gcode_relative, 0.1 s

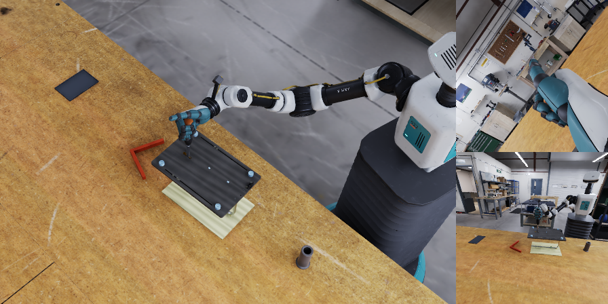R 700 -349 362, 52 85 6, 85 -52 4, 0, tips 56 99 78, 22 31 65, 5 28 63, -11 30 66, -28 38 71. Base. Camera 1193 520 1703, -35 -47 -81, -84 54 5

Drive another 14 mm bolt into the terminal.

G91 G1 X-0.5 Y-0.2 Z2.0 A0.1 B0.1 C0.5 S0.0
